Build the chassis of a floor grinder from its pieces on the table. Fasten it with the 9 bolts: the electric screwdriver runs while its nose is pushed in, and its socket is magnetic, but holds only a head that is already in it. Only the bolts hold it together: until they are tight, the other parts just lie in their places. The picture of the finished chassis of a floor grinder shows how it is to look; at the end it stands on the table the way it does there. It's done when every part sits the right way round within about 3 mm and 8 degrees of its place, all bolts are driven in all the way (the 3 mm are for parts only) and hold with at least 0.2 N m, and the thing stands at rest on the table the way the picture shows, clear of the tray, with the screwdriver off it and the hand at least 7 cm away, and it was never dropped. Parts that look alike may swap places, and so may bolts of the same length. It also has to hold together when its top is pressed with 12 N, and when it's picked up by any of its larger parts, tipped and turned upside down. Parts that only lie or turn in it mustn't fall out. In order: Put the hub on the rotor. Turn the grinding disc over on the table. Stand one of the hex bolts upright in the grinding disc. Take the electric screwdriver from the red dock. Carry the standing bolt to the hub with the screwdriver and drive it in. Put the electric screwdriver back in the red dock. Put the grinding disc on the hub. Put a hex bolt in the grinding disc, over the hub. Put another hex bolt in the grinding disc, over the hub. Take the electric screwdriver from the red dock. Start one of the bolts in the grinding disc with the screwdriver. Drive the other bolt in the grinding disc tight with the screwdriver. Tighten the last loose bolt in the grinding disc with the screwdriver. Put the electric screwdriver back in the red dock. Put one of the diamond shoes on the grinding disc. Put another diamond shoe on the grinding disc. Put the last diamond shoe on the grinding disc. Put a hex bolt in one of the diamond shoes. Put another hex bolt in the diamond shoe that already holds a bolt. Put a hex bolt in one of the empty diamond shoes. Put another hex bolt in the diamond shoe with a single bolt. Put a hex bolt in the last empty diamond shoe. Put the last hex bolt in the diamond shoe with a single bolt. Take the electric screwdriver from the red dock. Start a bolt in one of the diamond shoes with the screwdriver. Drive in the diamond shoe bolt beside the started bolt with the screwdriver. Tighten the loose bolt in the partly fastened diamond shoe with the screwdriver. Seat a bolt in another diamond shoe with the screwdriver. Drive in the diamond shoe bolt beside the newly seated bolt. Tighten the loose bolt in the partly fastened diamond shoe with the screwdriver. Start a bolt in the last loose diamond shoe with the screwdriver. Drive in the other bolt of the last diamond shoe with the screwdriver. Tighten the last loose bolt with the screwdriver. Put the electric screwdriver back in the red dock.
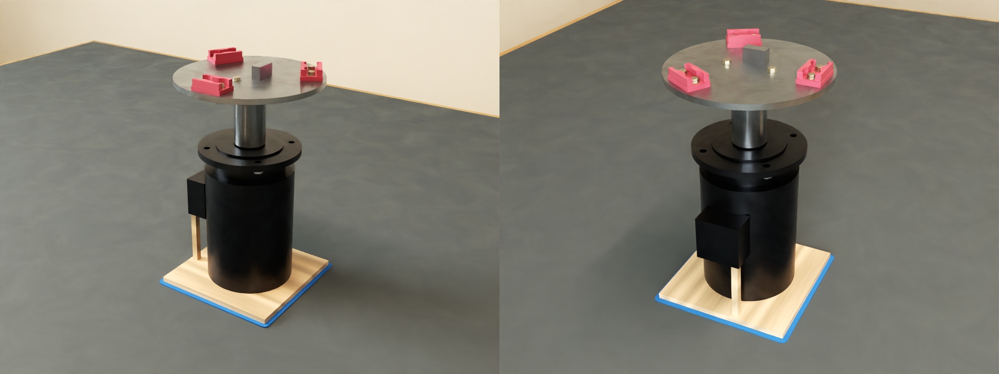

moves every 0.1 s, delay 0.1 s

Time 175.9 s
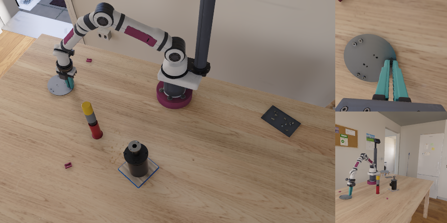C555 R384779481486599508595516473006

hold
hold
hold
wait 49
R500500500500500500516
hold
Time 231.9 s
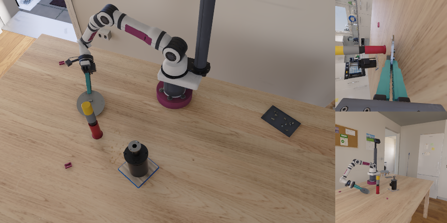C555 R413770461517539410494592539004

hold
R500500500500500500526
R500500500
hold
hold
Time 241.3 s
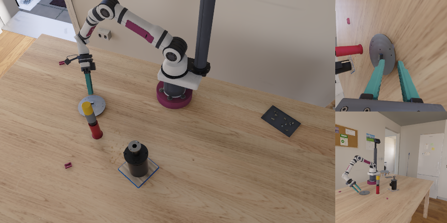C555 R411777467513571430489571570030

R500495503
R498489506501499501500
R496481505502497502500
R492472496503493505500
R488465484505489509483
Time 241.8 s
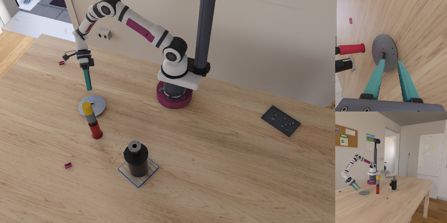C555 R410771469513572432485569571030

R487461474506486511500
R489461468506485512500
R492463465505485512500
R494464463504485512500
R497465461504485512500
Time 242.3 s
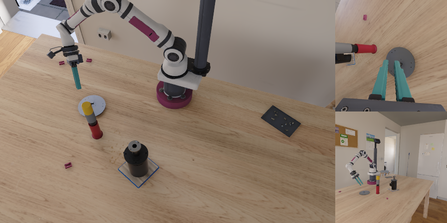C555 R405751454513582444454555570013

R500466459503485513500
R503467458502485513500
R505468457502485512500
R508469457501485511500
R511470456500485511500
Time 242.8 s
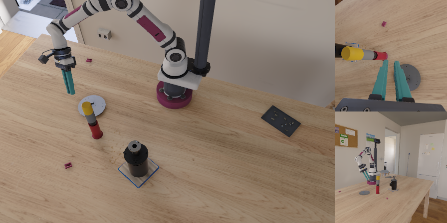C555 R406734432507588453425536556013

R514471457500485511500
R516473457499485511500
R518475457499485510500
R521477456498485509500
R523479456498485508500
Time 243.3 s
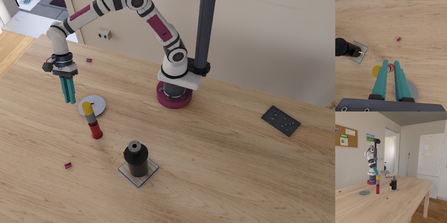C555 R414719410502589454407519533013

R525481456498485508500
R529483457497484507500
R533486458497484505500
R535489459497485504500
R537491460497485504500
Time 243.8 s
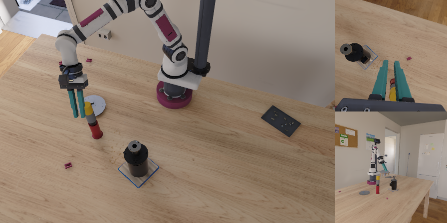C555 R432710385504588452400506503013

R540494463498485503500
R543496465498484502500
R545497467498484502500
R546497470498485501500
R548498474498485500500
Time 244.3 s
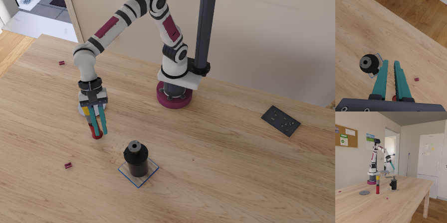C555 R454707368512587452403500475013

R550500477499485500500
R552501480499485500500
R554502482499484500500
R555503485500484500500
R555504488500485500500
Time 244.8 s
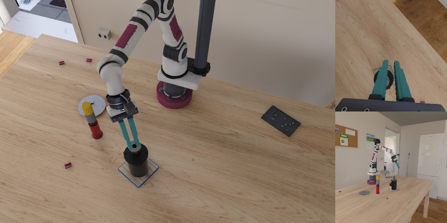C555 R479707358522587456412498452013

R555505491500485500500
R555506494500484500500
R555507498501484499500
R555508501502485499500
R555510504502485499500
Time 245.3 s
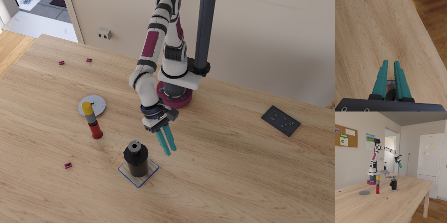C555 R511710356532588465430497428013

R554511507502485500500
R553512510502485500500
R552513513502485499500
R551515517503484499500
R550515520504485500500
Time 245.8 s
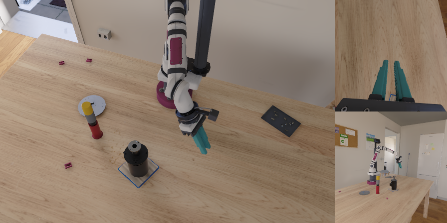C555 R536716361538589477450499414013

R549516523504485500500
R548517525504485500500
R546517526504484501500
R545517527504484501500
R545518528503484501500
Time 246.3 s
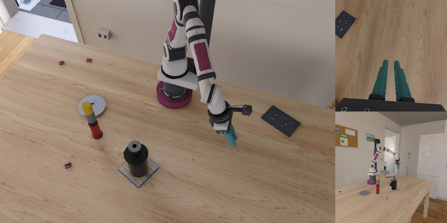C555 R561724374540591493476504403013

R544519529503484502500
R542521530502483502500
R541522531502483502500
R541522531501483502500
R541521530500482502500
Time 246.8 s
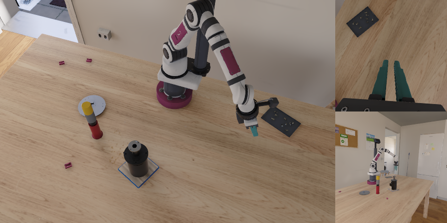C555 R586735391534594509508506401013

R539522530499482502500
R538523531499482502500
R537524531498483502500
R536525532498483502500
R535526533498483501500
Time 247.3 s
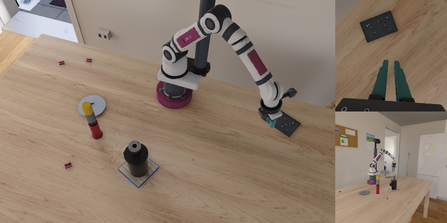C555 R605747408525596515539504408013

R533528533498484501500
R529530532498485500500
R524530529498487500500
R518529523498490500500
R512526516499493500500
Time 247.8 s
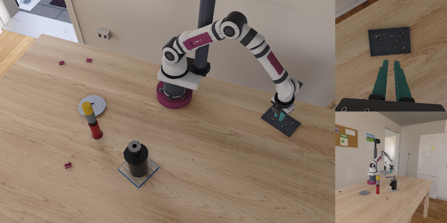C555 R618760423519597516560502420013

R506522508500496499500
R502517503
R500509500
hold
hold
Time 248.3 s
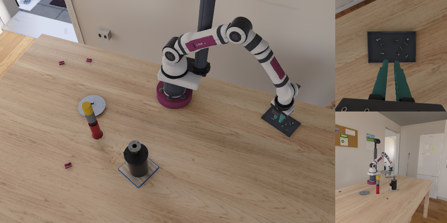C555 R621769426519597517564501423013

R500500500
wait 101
R501501501500499500500
R504503504499496500500
R507504507497492500500
R507504507495487500500
R506504506494481499500
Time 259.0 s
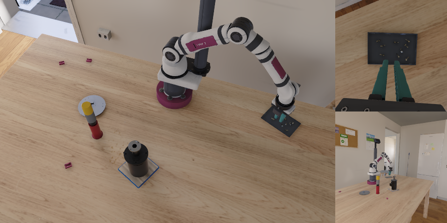C555 R622770427518597516568500427013

R505504506493477499500
R505503505493476499500
R505503505493475500500
R505503505493475500500
R505503505493475500500
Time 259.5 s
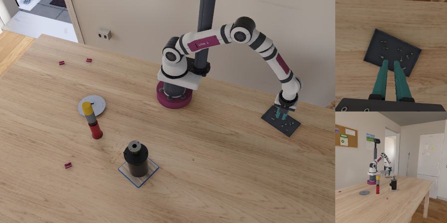C555 R625772430514599510591492460013

R505503505493475500500
R505503505493475501500
R505503505493475501500
R505502505493475501500
R505501505494475501500
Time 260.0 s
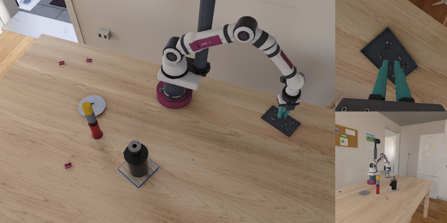C555 R628773433510599503599490506013

R506500505494476501500
R506500505493476501500
R505500504493477502500
R505501504494479502500
R505503503496482502500
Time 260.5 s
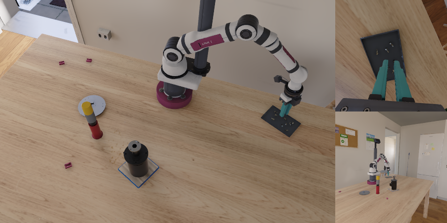C555 R631773435507600494585497553013

R504506502497486501500
R503509501498492500500
R502510500
R500507500
hold
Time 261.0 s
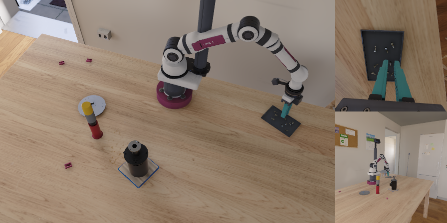C555 R632777436507599491574500567013

R500500500
hold
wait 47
R500503499
R501506499500501500500
R501507499
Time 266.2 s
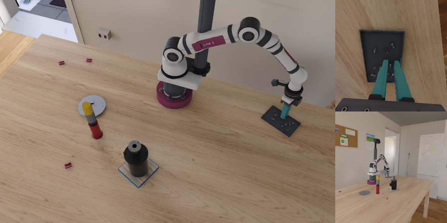C555 R633779436508599491575500566013

R501507500
R500505500
R500503500
hold
hold
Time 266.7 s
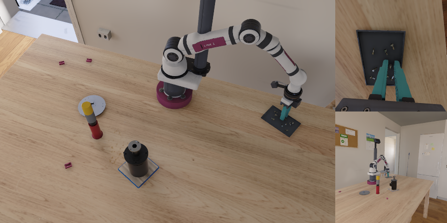C555 R633781436507599491575500566013

R500500499500500500487
hold
R500500500
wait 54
R500499500
R500497500
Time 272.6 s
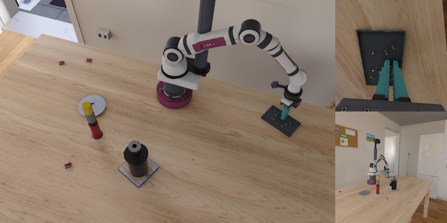C555 R633781435507599491575500566006

R498493500500500501500
R495487500
R484483500501501505500
R468483500503502510500
R453486501505503513500
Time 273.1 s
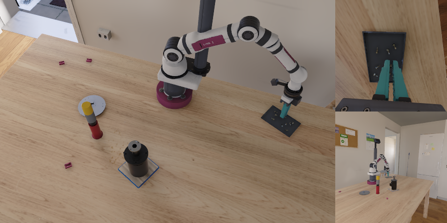C555 R628775435503600492576503565006

R445489502506503515500
R442491502506503516500
R441492501506503516500
R441492501507503515500
R442493501507502515500
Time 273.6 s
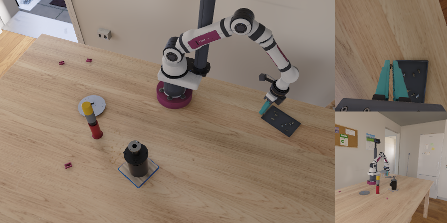C555 R599770436480598502577515562006

R441493501507502514500
R441493501506502513500
R441493501506502512500
R442494501507502512500
R442494502507501512500
